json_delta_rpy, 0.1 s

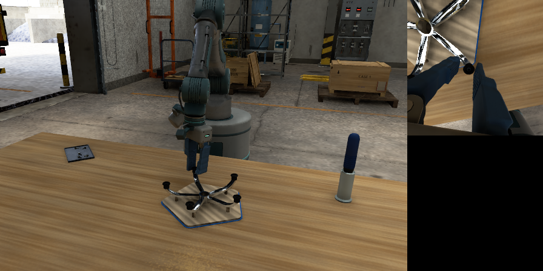R 619 90 823, 0 -4 -100, -50 -86 4, 32. Base. Camera 1503 407 1265, -90 -28 -34, -31 95 1

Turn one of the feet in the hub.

{"arm": {"position": {"x": 0.3, "y": -0.8, "z": -0.4}, "rotation": {"roll": 0.4, "pitch": 0.3, "yaw": 0.0}, "grip": 0.00}}
